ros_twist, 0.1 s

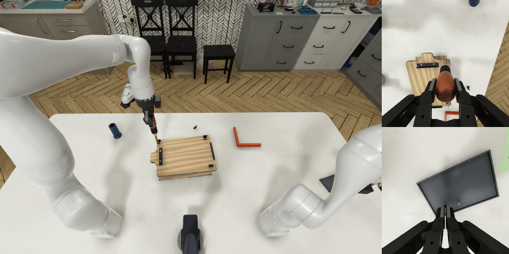R 191 -684 805, 0 0 -100, -13 -99 0, 2. L 413 164 1027, 1 0 -100, 100 6 1, 34. Camera -84 -1 1581, 63 -1 -77, -1 -100 0

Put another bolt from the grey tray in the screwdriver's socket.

right_twist: {linear: {x: 0.000, y: 0.000, z: 0.000}, angular: {x: 0.00, y: 0.00, z: 0.00}}
right_gripper: {position: 0.000}
left_twist: {linear: {x: 0.003, y: -0.004, z: 0.027}, angular: {x: 0.00, y: 0.00, z: 0.00}}
left_gripper: {position: 0.000}
